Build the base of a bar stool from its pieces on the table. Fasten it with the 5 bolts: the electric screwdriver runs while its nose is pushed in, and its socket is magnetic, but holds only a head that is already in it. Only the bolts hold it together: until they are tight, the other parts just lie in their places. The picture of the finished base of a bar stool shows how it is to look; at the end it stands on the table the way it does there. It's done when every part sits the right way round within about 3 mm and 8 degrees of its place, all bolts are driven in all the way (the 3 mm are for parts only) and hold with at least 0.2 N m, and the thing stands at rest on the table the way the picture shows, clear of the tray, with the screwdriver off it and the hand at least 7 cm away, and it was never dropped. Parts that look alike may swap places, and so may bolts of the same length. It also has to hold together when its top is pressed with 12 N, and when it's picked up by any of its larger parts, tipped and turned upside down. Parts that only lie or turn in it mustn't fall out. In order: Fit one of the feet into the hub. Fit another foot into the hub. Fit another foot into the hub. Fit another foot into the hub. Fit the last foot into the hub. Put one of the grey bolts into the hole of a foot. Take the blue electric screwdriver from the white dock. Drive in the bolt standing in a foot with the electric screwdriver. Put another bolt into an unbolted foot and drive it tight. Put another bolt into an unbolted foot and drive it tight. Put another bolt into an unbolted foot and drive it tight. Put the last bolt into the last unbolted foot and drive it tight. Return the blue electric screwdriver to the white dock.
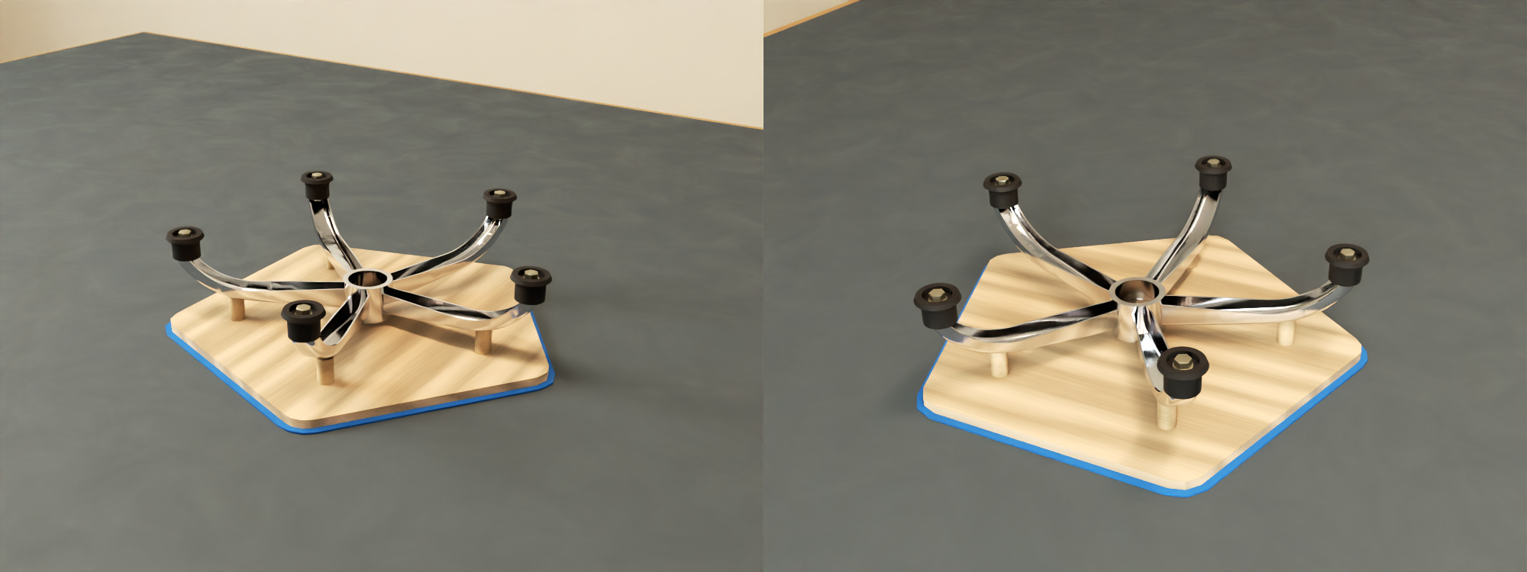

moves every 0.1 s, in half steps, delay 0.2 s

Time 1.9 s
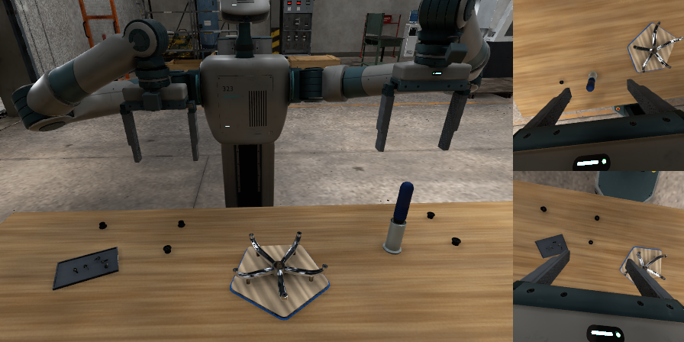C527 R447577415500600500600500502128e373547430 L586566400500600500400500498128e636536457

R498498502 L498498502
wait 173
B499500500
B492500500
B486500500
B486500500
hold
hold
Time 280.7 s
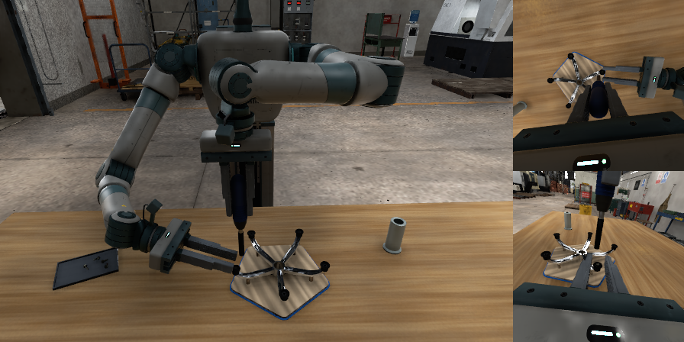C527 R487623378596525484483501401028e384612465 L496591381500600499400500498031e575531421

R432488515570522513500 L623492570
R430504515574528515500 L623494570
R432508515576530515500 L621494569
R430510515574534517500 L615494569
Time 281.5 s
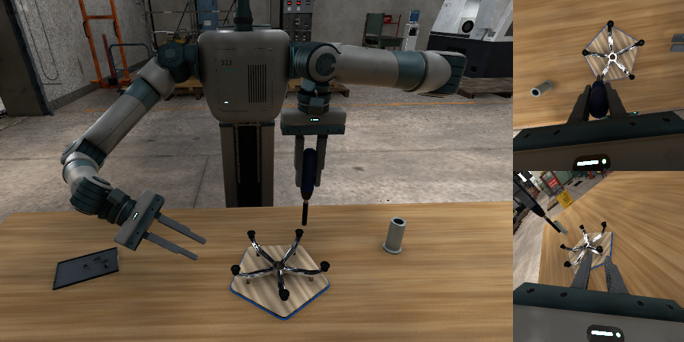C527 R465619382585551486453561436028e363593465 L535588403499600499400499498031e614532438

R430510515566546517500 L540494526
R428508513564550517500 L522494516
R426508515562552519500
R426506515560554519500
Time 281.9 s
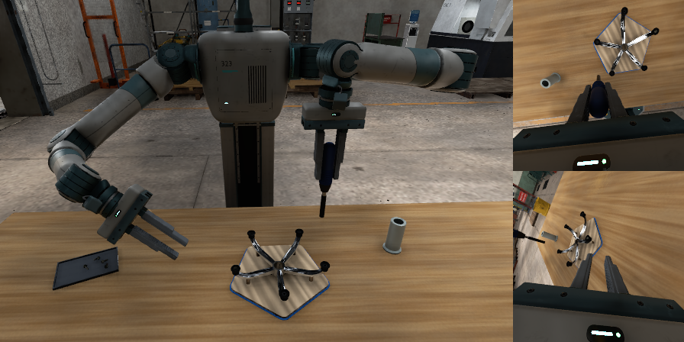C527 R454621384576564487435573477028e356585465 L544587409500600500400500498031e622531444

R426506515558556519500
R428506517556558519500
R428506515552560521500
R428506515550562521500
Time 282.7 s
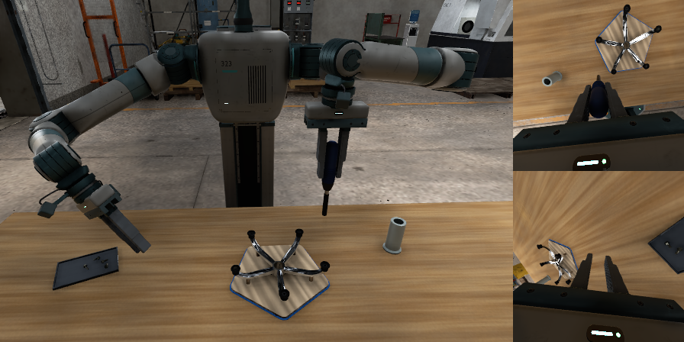C527 R429624389553585491438545564028e348573467 L545587409500600500400500498031e622531444

R426504519538570522500
R426502517536572522500
R426504517532572522500
R426504517528574524500
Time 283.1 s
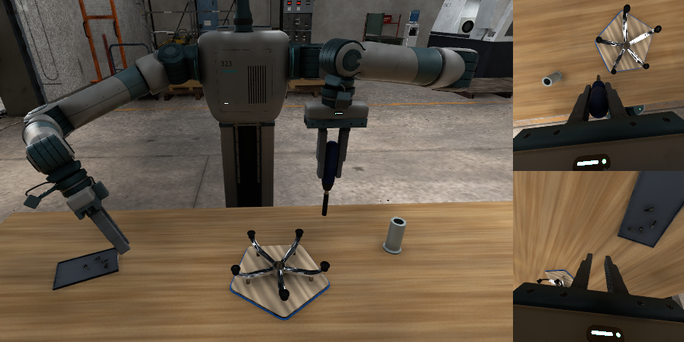C527 R417625392539592493465521591028e345568469 L545587409500600500400500498031e622531444

R426504517526574524500
R430510517522572524500
R434514515520568522500
R442520511514560520500
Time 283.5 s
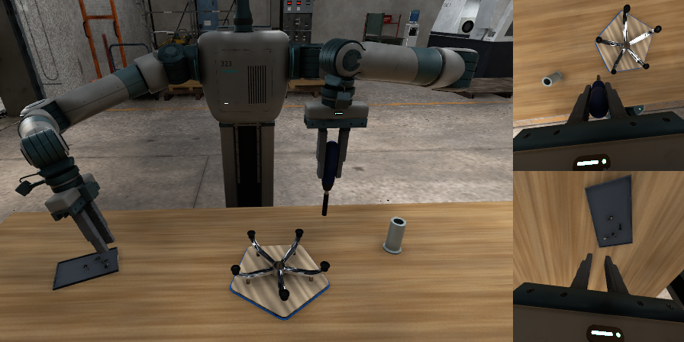C527 R403626395522597496510502599028e344566470 L545587409500600500400500498031e622531444

R448526509512552518500
R454534509508546516500
R458542509508544516500
R460546510506542514500
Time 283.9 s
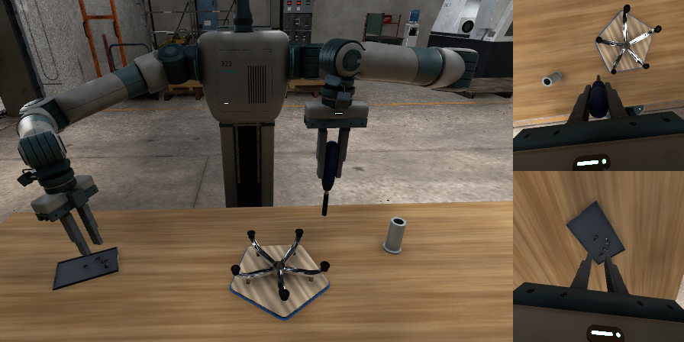C527 R395630396512599498538498592028e343566471 L545587409500600500400500498031e622531444

R464548510504538514500
R470540508502532512500
R478530508502524510500
R488518506
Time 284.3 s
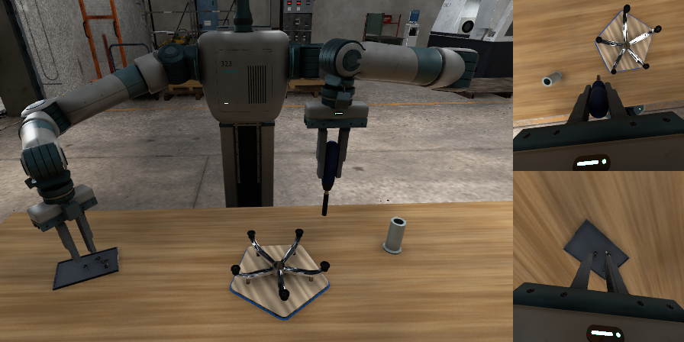C527 R388639397503600499561499579028e344568472 L545587409500600500400500498031e622531444

hold
hold
hold
hold
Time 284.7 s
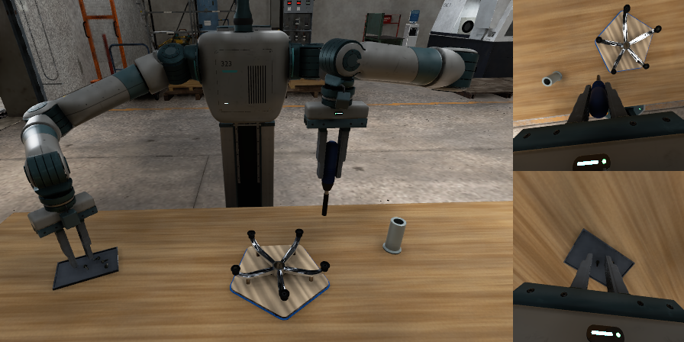C527 R386641398500600500566500575028e344569472 L545587409500600500400500498031e622531444

hold
R502498502500502500500
hold
hold
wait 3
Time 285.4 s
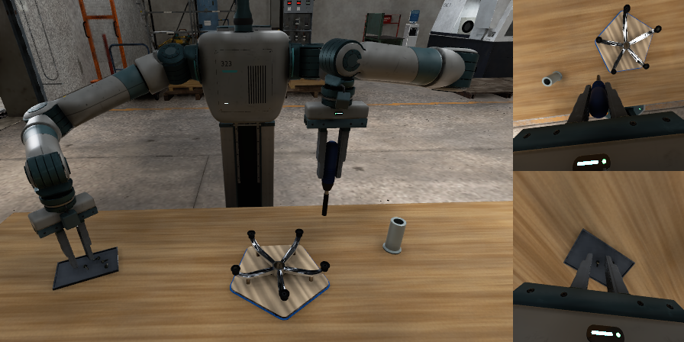C527 R386641398500600500566500575028e344569472 L545587409500600500400500498031e622531444

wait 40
R500496502498500500488
R500500500498496500500
R502504498500494500500
R504508498500492500500
R504510498
R502510500
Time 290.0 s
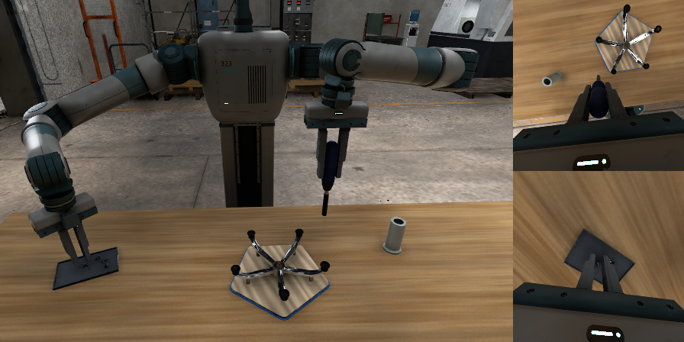C527 R386642397500600500565500576016e344569471 L545587409500600500400500498031e622531444

R502510500
R502512502
R502512502
R500510502
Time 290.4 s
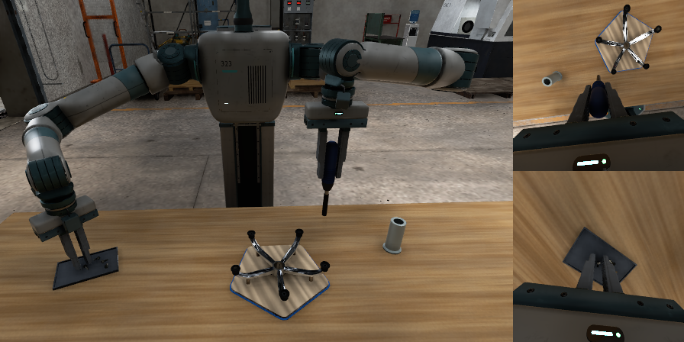C527 R386644397500600500563500577016e345570471 L545587409500600500400500498031e622531444

R500498502
hold
hold
hold
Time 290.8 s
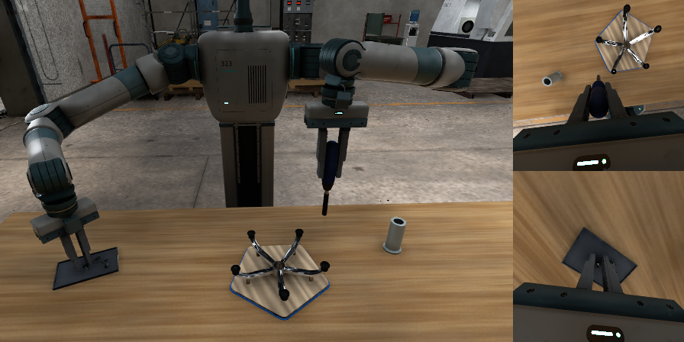C527 R386645397500600500563500577016e345571471 L545587409500600500400500498031e622531444

hold
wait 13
R502498502500500500484
hold
hold
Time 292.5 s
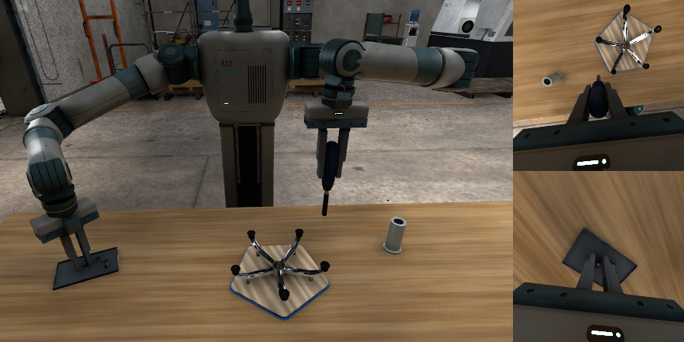C527 R386645397500600500563500577009e345571471 L545587409500600500400500498031e622531444

hold
R502486502500498500500
R506464502500494498500
R514432504498486496500
R524402506498478492500
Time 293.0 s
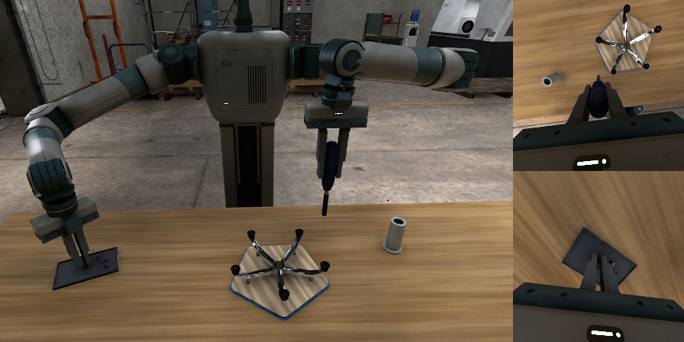C527 R387643397500600500563500578009e344570471 L545587409500600500400500498031e622531444

R540394506496464488500
R558406507494448482500
R572434507490434478500
R580462507486426474500
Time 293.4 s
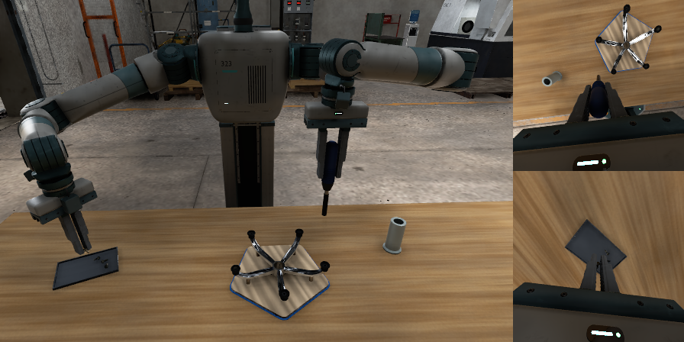C527 R392628398506600498548499588009e343565471 L545587409500600500400500498031e622531444

R582480509484424474500
R584490509480426474500
R584492509476426476500
R584494511474426476500
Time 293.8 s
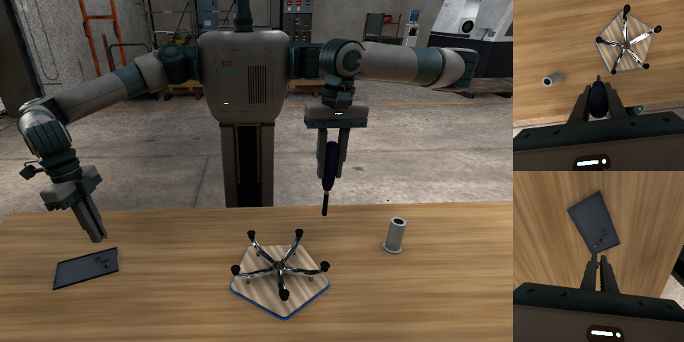C527 R405623399522598496507502600009e343565471 L545587409500600500400500498031e622531444

R584492511472428476500
R582492511468428478500
R582492511466430478500
R582492511462430478500
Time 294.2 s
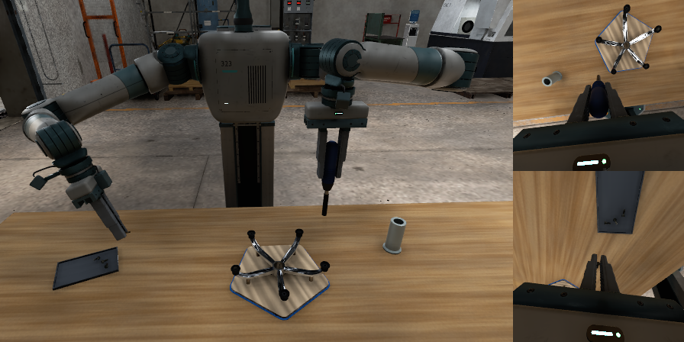C527 R420622400538592493463522590009e343568472 L545587409500600500400500498031e622531444

R582490511460432478500
R582490511458434477500
R582490511456436479500e510524500
R580492511452436479500
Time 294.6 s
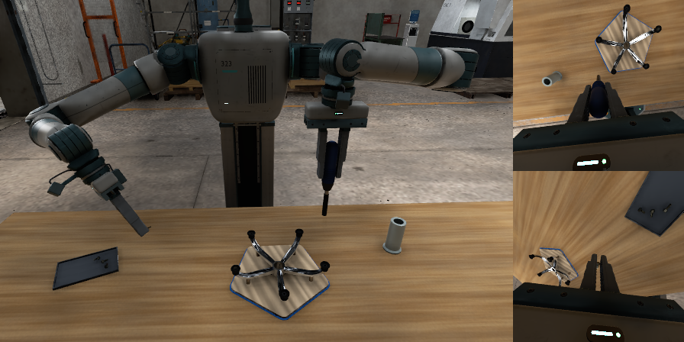C527 R434621402552585491436546562009e344572473 L545587409500600500400500498031e622531444

R580492511450438479500
R582492511448440479500
R582492511446442479500
R582490509442444481500
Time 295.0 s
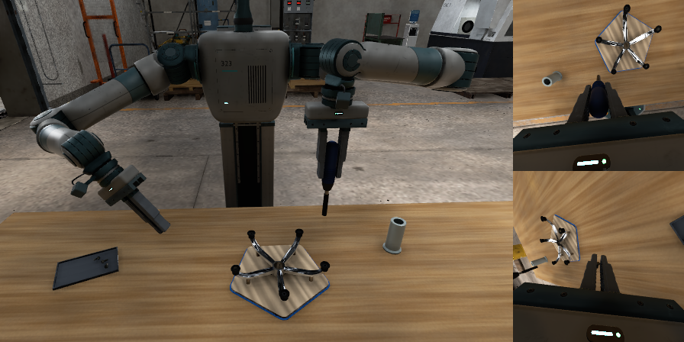C527 R445620403563577490428564527009e346577473 L545587409500600500400500498031e622531444

R580490509440448481500
R580490511438450481500
R578492511436452481500
R578490509434454483500
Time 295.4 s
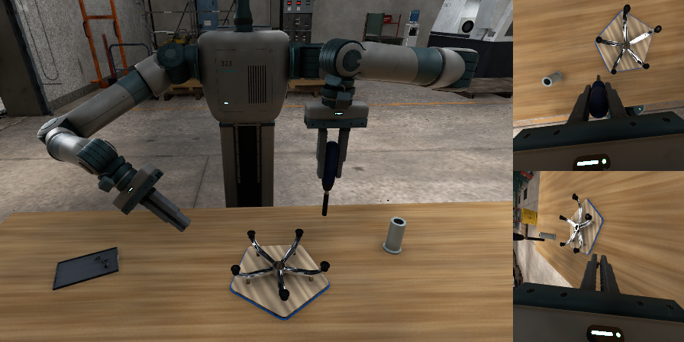C527 R459619404575565488434572482009e350583473 L545587409500600500400500498031e622531444

R578488509434456483500
R578488509432458483500
R578488509430460483500
R578488509428464483500
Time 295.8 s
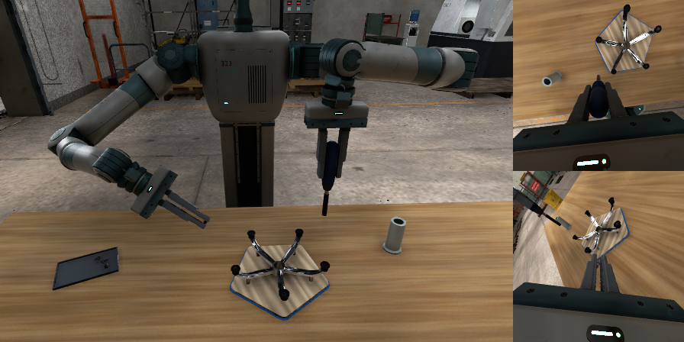C527 R473617405585551486453561436009e355592474 L545587409500600500400500498031e622531444

R576490509430468483500
R572494509432472485500
R566498509440476487500
R558504509448482489500
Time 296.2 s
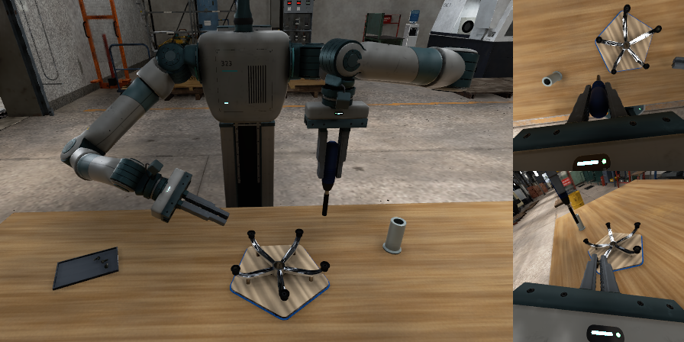C527 R486616407592537485472533410009e362601475 L545587409500600500400500498031e622531444

R552512509456486491500
R550522509460488492500
R544524509466492494500
R536522508472494494500
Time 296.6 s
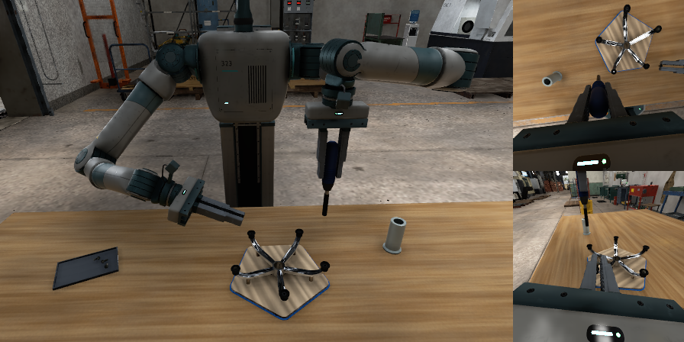C527 R494618408594529485481512403009e369609476 L545587409500600500400500498031e622531444

R524514506482496496500
hold
R504502502496498500500
hold
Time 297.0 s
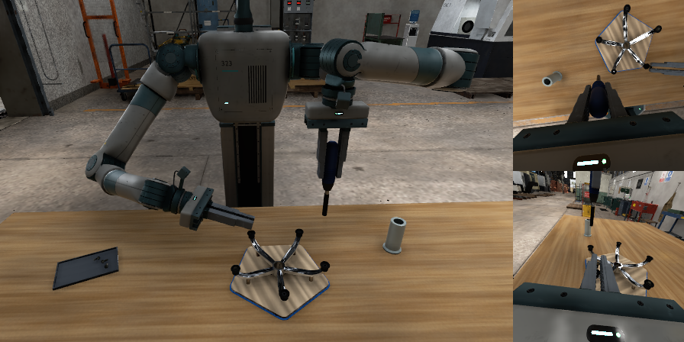C527 R499621409596524484484501401009e373614478 L545587409500600500400500498031e622531444

hold
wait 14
R500502504
R498506506
R498510506
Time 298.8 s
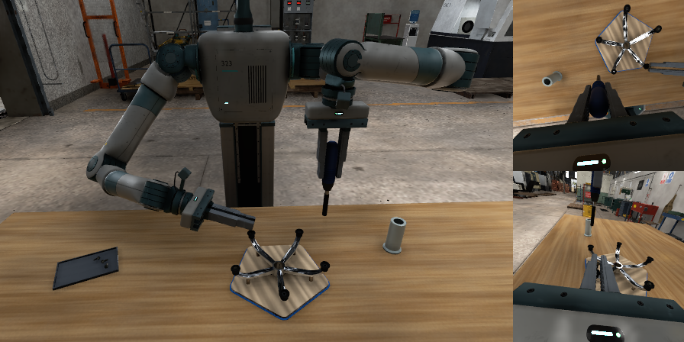C527 R499621408596525485484500401009e374614478 L545587409500600500400500498031e622531444

R498510504
R500510504
R502510504
R502510502
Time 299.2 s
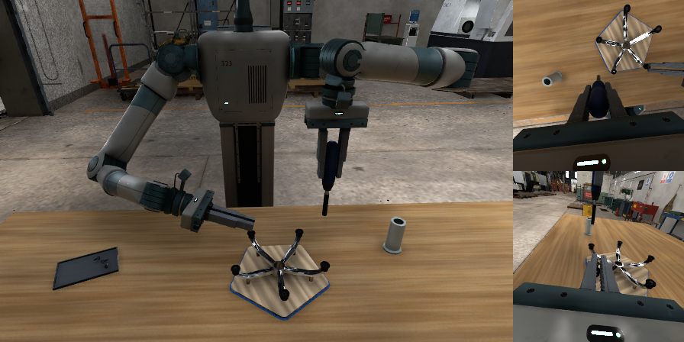C527 R498623409596525485484500401009e374615479 L545587409500600500400500498031e622531444

R500508502
R500506502
R500506502
hold
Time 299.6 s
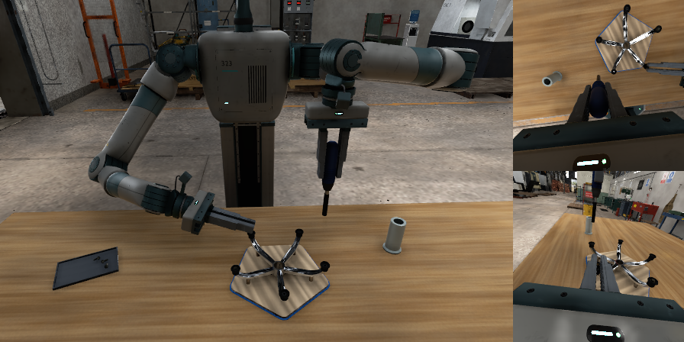C527 R499625409596525485484500401009e374615480 L545587409500600500400500498031e622531444

R500504502
R500500502
hold
hold
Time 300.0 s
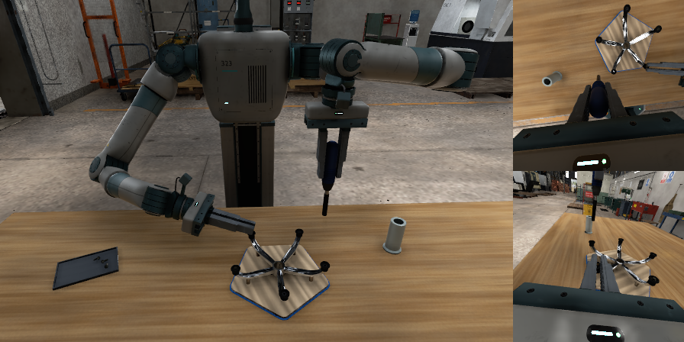C527 R499625409596525485484500401009e374616480 L545587409500600500400500498031e622531444

hold
hold
hold
hold
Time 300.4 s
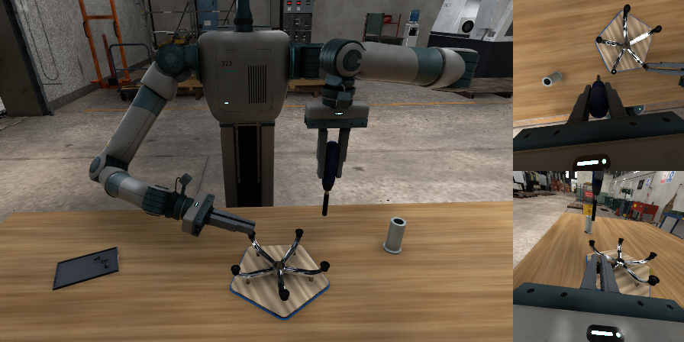C527 R499626409596525485484500401009e374616480 L545587409500600500400500498031e622531444

hold
R500500502500500500514
R500500502500500500507
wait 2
R498498502
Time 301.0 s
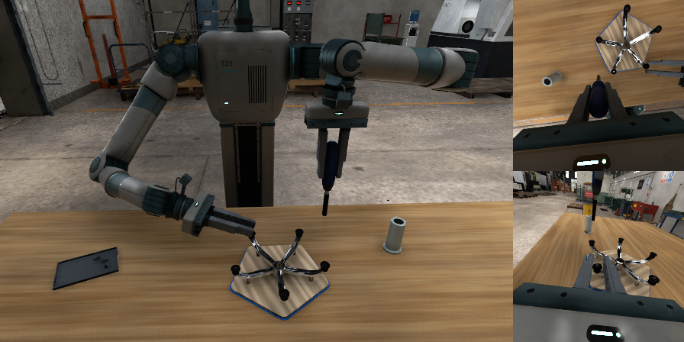C527 R499626409596525485484500401016e374616480 L545587409500600500400500498031e622531444

R494496502
R490496502
R490500502
R494506502
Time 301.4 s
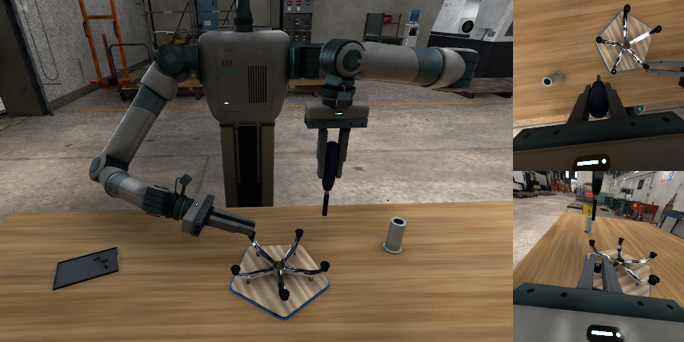C527 R498626409596525485484500401016e374616480 L545587409500600500400500498031e622531444

R498510502
R500510502
hold
hold
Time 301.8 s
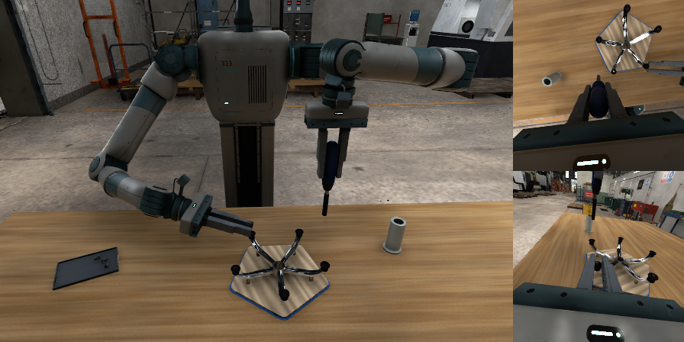C527 R497626409596524485484500401016e374616481 L545587409500600500400500498031e622531444

hold
hold
hold
hold
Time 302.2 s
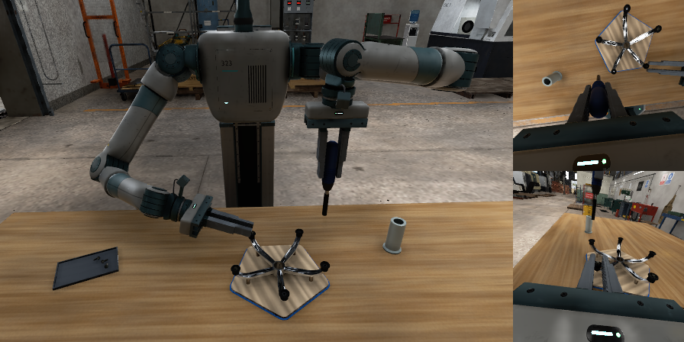C527 R497626409596524484484500401016e374616481 L545587409500600500400500498031e622531444

hold
hold
hold
hold
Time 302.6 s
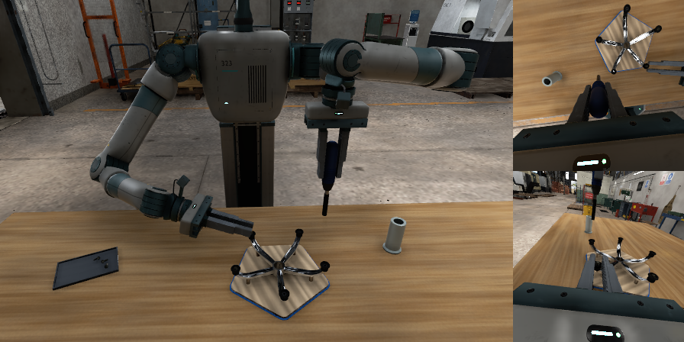C527 R497626409596524484484500401016e374616481 L545587409500600500400500498031e622531444

hold
hold
hold
hold
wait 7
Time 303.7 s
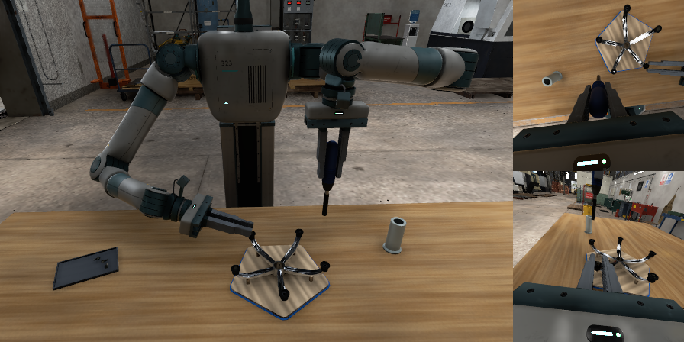C527 R497626409596524484484500401016e374616481 L545587409500600500400500498031e622531444

hold
hold
hold
hold
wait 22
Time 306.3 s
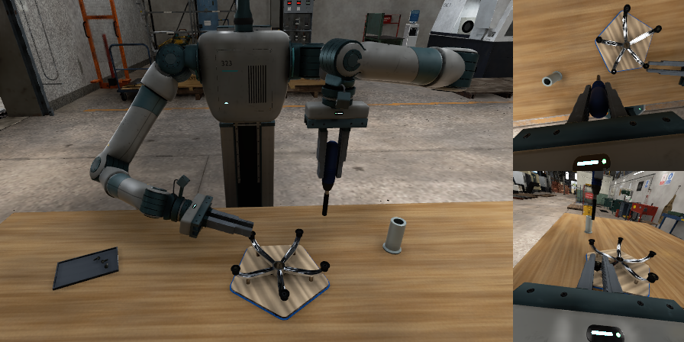C527 R497626409596524484484500401016e374616481 L545587409500600500400500498031e622531444

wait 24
R498510504
hold
hold
hold
R500512502
hold
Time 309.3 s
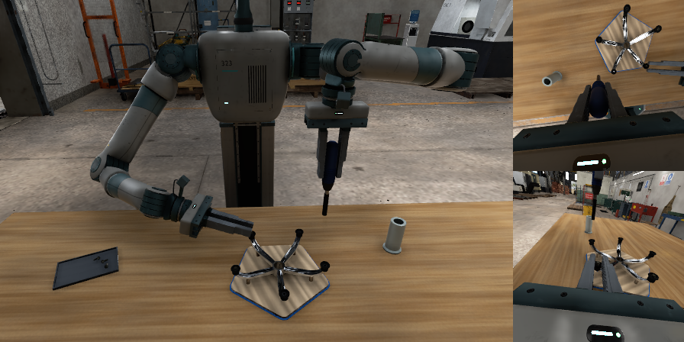C527 R497626409596523484484500401016e374616481 L545587409500600500400500498031e622531444

hold
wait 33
L492498502
L474498502
L448500499
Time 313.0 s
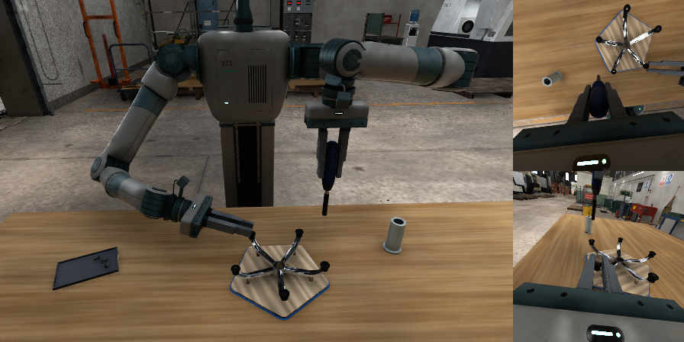C527 R497626409596523484484500401016e374617481 L544587409500600500400500498031e622531444

L420504499
L398506499
L382510501
L378510500
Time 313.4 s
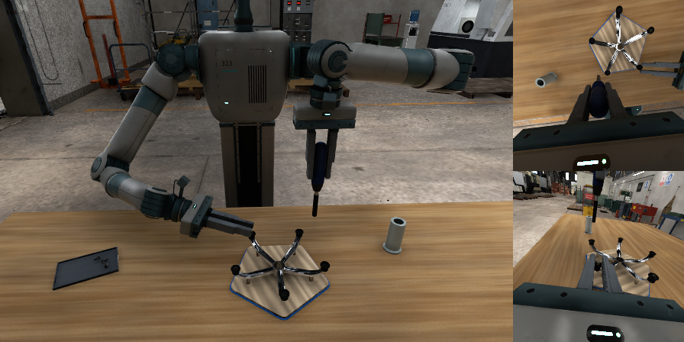C527 R497626409596523484484500401016e374617481 L534588409500600500400500498031e613532437

L384510503
L398512503e411502457
Re496496496 L416514503
L432518501
